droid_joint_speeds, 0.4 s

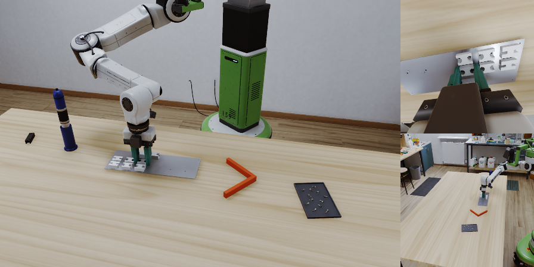R joints 15 74 -109 114 67 -79 65, 701 285 23, 0 1 -100, 63 -78 -1, 31. Torso joints 391. Base. Camera 1174 1132 721, -55 -64 -53, -76 66 0

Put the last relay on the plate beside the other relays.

[0.00, 0.00, 0.01, 0.01, 0.01, -0.01, 0.00, 0.51, 0.000, 0.000, 0.000, 0.000]
